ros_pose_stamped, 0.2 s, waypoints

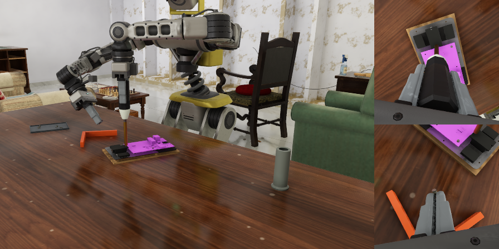R 456 -67 838, -17 63 -76, 83 51 24, 2. L 482 123 955, -1 0 -100, -78 -63 1, 34. Base. Camera 1193 1008 1194, -73 -63 -28, -66 75 2
right_pose: {position: {x: 0.4560, y: -0.0668, z: 0.8377}, orientation: {x: -0.422, y: -0.837, z: -0.258, w: 0.232}}
right_gripper: {position: 0.0019}
left_pose: {position: {x: 0.4817, y: 0.1229, z: 0.9550}, orientation: {x: 0.903, y: -0.430, z: -0.002, w: 0.003}}
left_gripper: {position: 0.0342}
base: {forward: 0.0000, left: 0.0000, turn_left: 0.000}

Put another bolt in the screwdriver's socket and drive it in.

right_pose: {position: {x: 0.4479, y: -0.0141, z: 0.8337}, orientation: {x: -0.468, y: -0.784, z: -0.285, w: 0.291}}
right_gripper: {position: 0.0000}
left_pose: {position: {x: 0.4817, y: 0.1228, z: 0.9513}, orientation: {x: 0.903, y: -0.431, z: -0.001, w: 0.001}}
left_gripper: {position: 0.0011}
